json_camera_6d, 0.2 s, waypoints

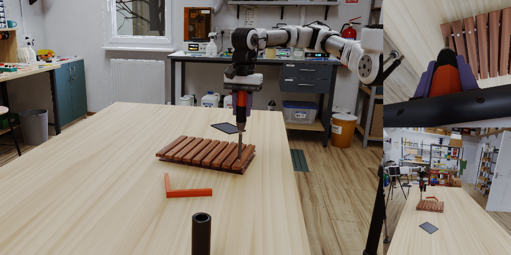R 158 -49 1136, -1 96 30, -93 -12 36, 31. Base. Camera 494, 1 -96 -29
{"arm": {"position": [0.158, -0.049, 1.136], "rotation": [-0.374, 0.273, -0.886, -0.927, -0.115, 0.356], "gripper": 0.031}, "base": [0.000, 0.000, 0.000]}

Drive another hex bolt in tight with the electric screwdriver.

{"arm": {"position": [0.158, -0.051, 1.135], "rotation": [-0.374, 0.272, -0.887, -0.927, -0.116, 0.356], "gripper": 0.000}, "base": [0.000, 0.000, 0.000]}
